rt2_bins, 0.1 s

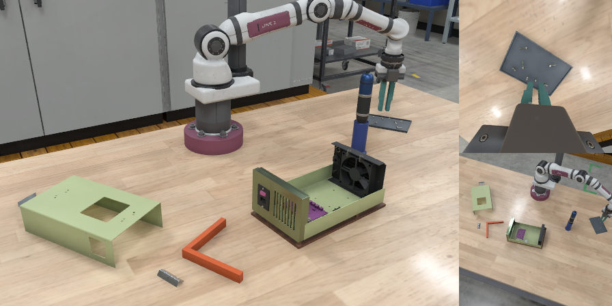R 116 553 45, -4 2 -100, -52 -85 1, 11. Camera 1120 -579 583, -78 44 -44, 49 87 0

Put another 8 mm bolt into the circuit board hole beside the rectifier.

0 128 128 126 128 127 129 221
